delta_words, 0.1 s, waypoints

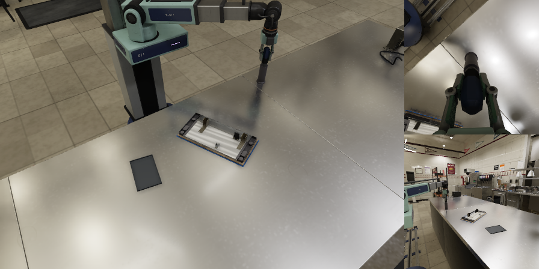R 311 737 1180, 2 100 1, 100 -2 -1, 30. Base. Camera 1647, -1 74 67, 100 1 0

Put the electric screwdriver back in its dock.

R up 1 tipaway 0 open 22 B500500500
